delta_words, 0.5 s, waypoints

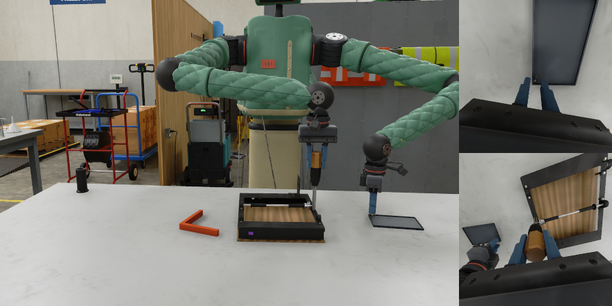R 266 278 1111, 0 100 3, -99 0 11, 31. L 477 445 1175, 1 100 -1, -39 -1 -92, 22. Camera 475, 0 21 98, 100 0 0

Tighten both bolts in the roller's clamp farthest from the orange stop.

R left 2 down 5 away 1 tipaway 0 close 10 L right 0
